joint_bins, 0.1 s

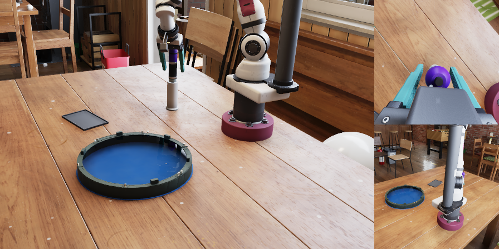R joints 45 12 129 -50 51 103, 136 -280 156, -29 -31 -91, -73 68 0, 56. Camera 787 1018 585, -44 -80 -41, -88 47 3

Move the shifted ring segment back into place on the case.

124 128 128 129 130 130 179
